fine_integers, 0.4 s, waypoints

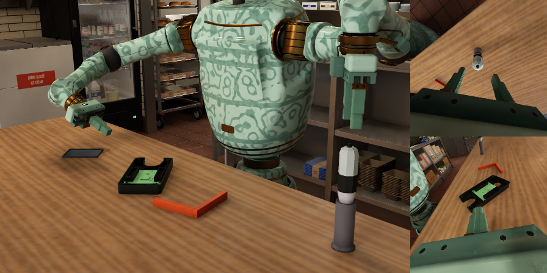R 514 -139 868, -23 86 -45, 97 25 0, 0. L 418 628 1030, 2 -1 -100, 70 71 1, 60. Base. Camera 1209 1150 1266, -61 -74 -28, -76 64 -2
51400,-13878,86783,-13094,-16948,-8024,0,41800,62771,102956,11890,28901,21,6044,0,0,0

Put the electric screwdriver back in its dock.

51412,-13877,86781,-13101,-16944,-8018,0,41912,62829,104435,11908,28948,-3,6044,-1,-2,-1
